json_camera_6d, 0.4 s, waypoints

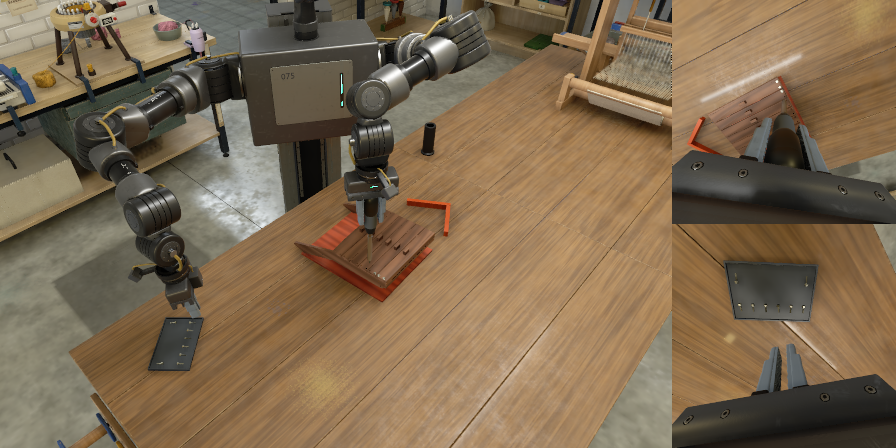R -322 194 1162, 15 73 66, -23 -63 74, 9. L 79 -15 1162, 3 75 66, -98 14 -11, 35. Base. Camera 1008, -3 -75 -66
{"right": {"position": [-0.322, 0.194, 1.162], "rotation": [-0.960, 0.267, -0.078, -0.235, -0.626, 0.743], "gripper": 0.009}, "left": {"position": [0.079, -0.015, 1.162], "rotation": [0.173, 0.651, -0.739, -0.984, 0.137, -0.110], "gripper": 0.035}, "base": [0.000, 0.000, 0.000]}

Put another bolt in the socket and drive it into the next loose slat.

{"right": {"position": [-0.346, 0.226, 1.178], "rotation": [-0.999, 0.003, 0.038, 0.026, -0.661, 0.750], "gripper": 0.010}, "left": {"position": [0.079, -0.017, 1.160], "rotation": [0.173, 0.650, -0.740, -0.984, 0.137, -0.110], "gripper": 0.025}, "base": [0.000, 0.000, 0.001]}
